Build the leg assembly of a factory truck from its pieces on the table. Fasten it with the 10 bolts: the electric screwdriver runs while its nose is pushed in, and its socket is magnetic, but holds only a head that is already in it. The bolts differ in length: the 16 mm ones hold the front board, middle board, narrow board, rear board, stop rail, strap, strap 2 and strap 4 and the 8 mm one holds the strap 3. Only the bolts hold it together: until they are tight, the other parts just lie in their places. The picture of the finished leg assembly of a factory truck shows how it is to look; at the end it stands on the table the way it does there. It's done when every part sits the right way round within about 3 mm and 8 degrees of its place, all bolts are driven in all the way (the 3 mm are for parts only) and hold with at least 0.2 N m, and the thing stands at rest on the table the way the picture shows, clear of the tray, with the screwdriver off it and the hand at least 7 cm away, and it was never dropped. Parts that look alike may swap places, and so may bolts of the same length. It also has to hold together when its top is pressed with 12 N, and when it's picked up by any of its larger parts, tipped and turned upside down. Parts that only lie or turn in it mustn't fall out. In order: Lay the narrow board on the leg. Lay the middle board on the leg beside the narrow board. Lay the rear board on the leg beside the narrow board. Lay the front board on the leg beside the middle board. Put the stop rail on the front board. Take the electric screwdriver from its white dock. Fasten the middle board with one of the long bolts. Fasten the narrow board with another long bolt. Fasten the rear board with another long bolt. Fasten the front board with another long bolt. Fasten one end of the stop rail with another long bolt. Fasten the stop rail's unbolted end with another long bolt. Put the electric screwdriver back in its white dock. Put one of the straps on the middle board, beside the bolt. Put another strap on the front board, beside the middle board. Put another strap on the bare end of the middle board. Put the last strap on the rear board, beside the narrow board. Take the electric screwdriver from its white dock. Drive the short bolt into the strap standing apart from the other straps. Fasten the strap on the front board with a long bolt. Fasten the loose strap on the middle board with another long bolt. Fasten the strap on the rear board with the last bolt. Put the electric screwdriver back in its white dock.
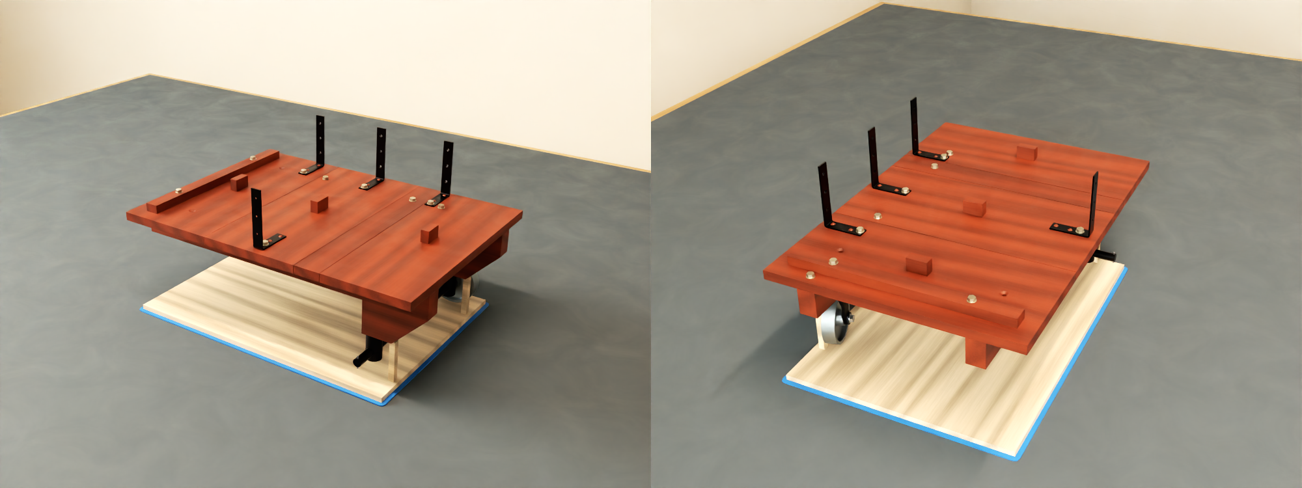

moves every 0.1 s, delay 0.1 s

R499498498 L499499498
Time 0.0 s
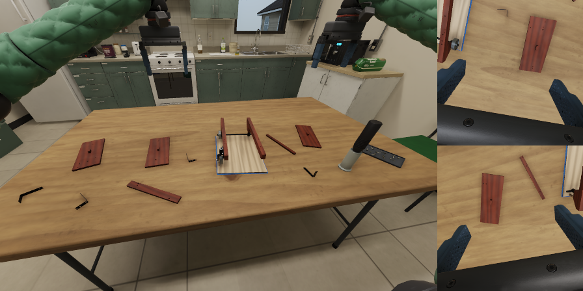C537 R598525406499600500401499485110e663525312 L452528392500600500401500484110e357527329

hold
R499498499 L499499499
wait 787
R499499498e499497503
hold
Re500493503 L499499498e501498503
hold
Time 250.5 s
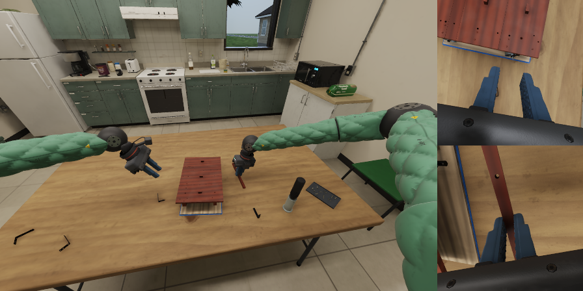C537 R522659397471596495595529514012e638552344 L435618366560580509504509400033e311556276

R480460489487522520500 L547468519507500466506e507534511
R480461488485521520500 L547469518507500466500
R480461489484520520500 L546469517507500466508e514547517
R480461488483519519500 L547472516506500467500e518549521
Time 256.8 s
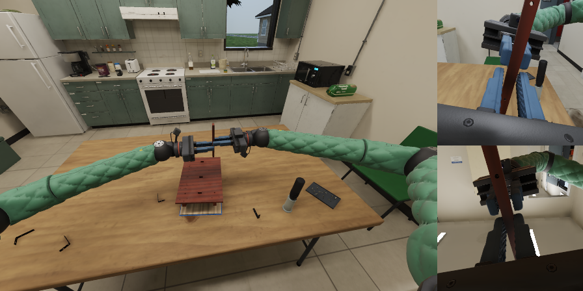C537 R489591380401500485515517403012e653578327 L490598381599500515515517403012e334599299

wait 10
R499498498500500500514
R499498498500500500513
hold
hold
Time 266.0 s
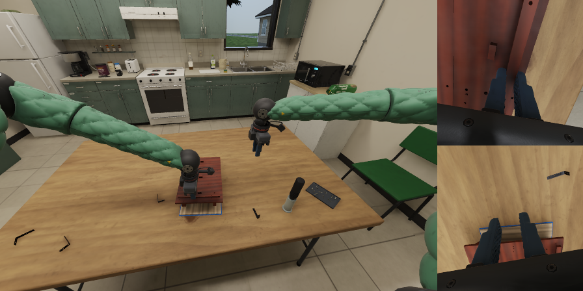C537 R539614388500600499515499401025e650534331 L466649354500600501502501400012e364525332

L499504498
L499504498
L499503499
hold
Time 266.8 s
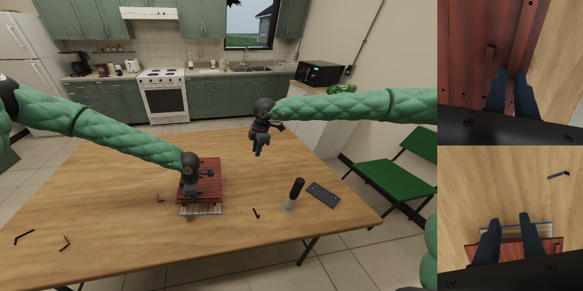C537 R539614388500600499515499401025e650534331 L467652354499600501502501400012e365527333

L499502499
hold
hold
L499500499
hold
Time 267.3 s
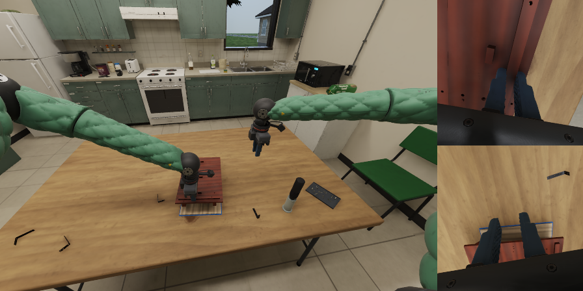C537 R539614388500600499515499401025e650534331 L466653354500600501502501400012e364527333

hold
hold
hold
hold
hold
hold
hold
hold
hold
hold
hold
hold
hold
hold
hold
L500500498500500499500
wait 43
L499500499500500500514
L499500499500500500510
hold
hold
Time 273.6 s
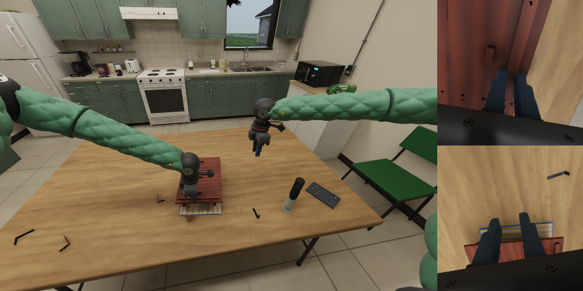C537 R539614388500600499515499401025e650534331 L466653354500600501502501400021e364527333

L500498498
L500493498
L499487499
L499479499e498490496
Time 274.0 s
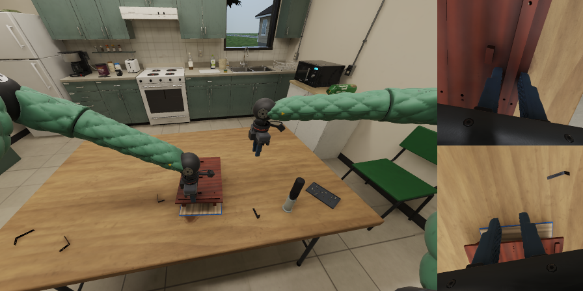C537 R539614388500600499515499401025e650534330 L466652354500600501502501400022e364526332

L499474499
L500468498
L500466498e496484493
L499473499
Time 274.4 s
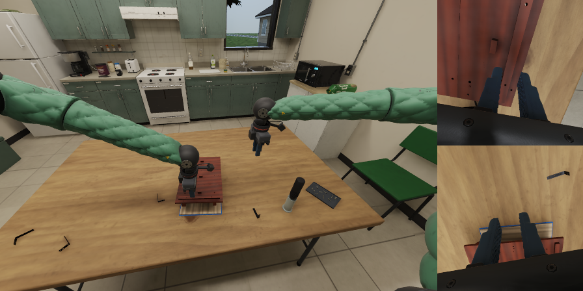C537 R539614388500600499515499401025e650534330 L467640354500600501502501400022e362518328

L499482500
L499491499
hold
hold
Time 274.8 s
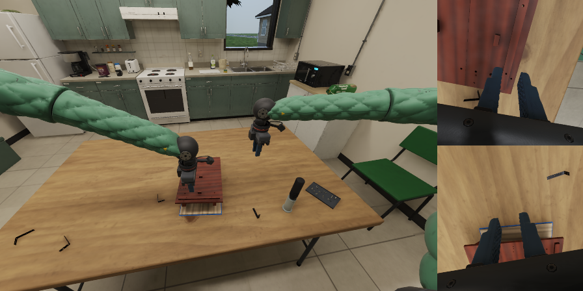C537 R539614388500600499515499401025e650534331 L466634354500600501502501400022e361515327

hold
hold
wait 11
B500498500
B500490500
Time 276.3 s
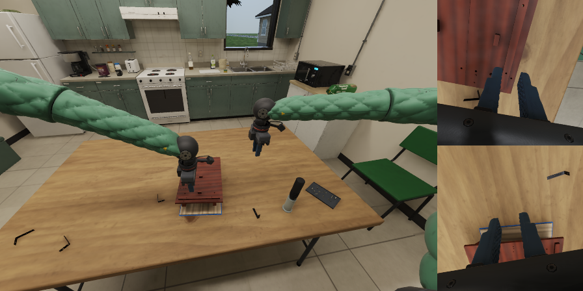C537 R539614388500600499515499401025e650534331 L467634354500600501502501400022e361515327

B500477500
B500466500
B500460500
B500459500
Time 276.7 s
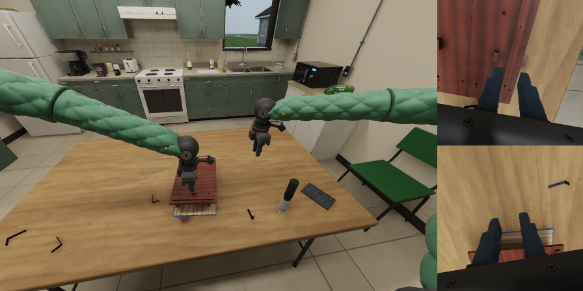C537 R540614388500600499515499401025e652534330 L467634354500600501502501400022e363516328

B500466500
B500476499
hold
hold
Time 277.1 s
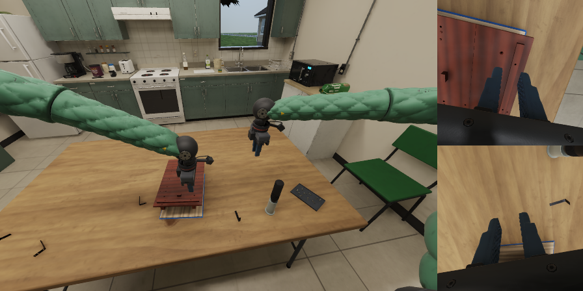C537 R537614387499600499515499401025e646533331 L464634354499600501502501400022e357515326

hold
hold
L505499500500500500500
hold
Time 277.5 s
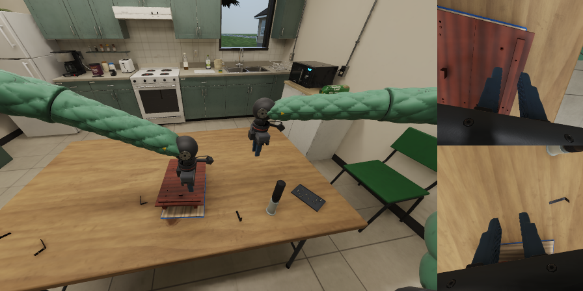C537 R540614388500600499515499401025e651534331 L467634354500600501502501400022e362516327

hold
hold
hold
hold
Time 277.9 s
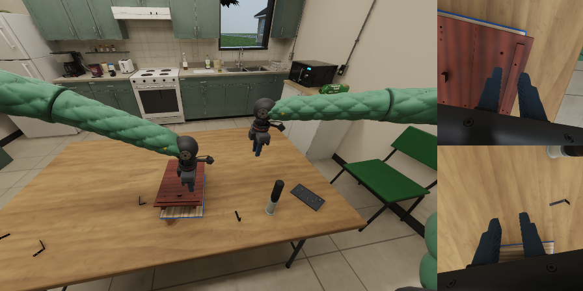C537 R539614388500600499515499401025e649534331 L466634354500600501502501400022e360516327

hold
hold
hold
hold
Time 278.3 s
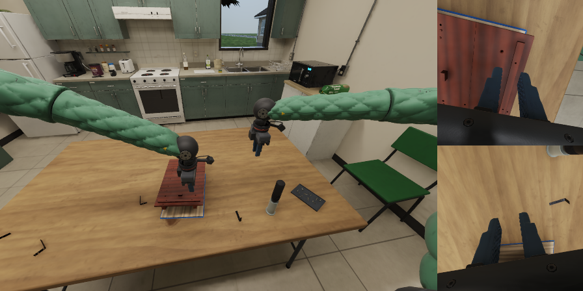C537 R539614388500600499515499401025e650534330 L467634354500600501502501400022e361516327

hold
hold
hold
hold
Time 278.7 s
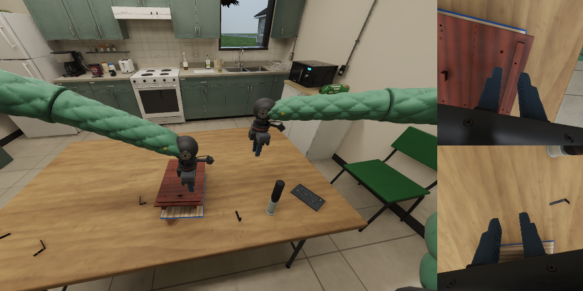C537 R539614388500600499515499401025e650534331 L466634354500600501502501400022e361516327

hold
hold
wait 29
R501498500 L501498499500499500500
R506496503 L505497499500496500500
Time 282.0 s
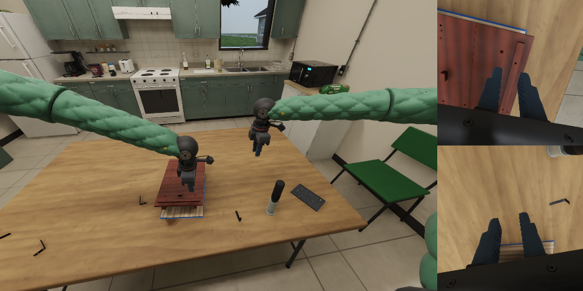C537 R539614388500600499515499401025e650534330 L467634354500600501503501400022e361516327

R513492509 L511495498500492500504
R523488516 L519492498500486500500
R531486522500500500503 L527489499501480500507
R537484526e508500491 L535486499501475500500e532494517
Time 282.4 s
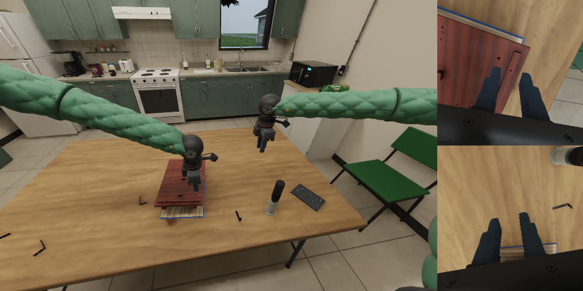C537 R549610394499600499515499401025e654535326 L474632354500600501522501402029e368514331

R539484528500500500506 L540484499500471500506
R541484531 L543483499500469500500
R541487531501500499504 L543484499500469500505e541493516
R541492530e502502498 L541485499500469499500
